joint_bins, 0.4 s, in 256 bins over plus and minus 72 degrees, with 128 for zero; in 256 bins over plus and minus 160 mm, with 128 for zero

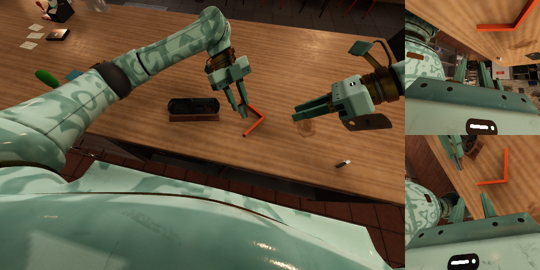R joints 57 61 -38 120 134 -99 -160, 423 -197 197, -3 60 -80, 87 -38 -32, 37. L joints 74 16 -63 85 138 -104 -45, 444 -42 160, -46 -56 -69, 67 -73 15, 27. Torso joints 256. Base. Camera 160 13 507, 40 9 -91, 23 -97 0

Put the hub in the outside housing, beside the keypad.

145 138 118 113 147 91 125 87 134 137 120 143 109 137 166 1 127 128 128 128
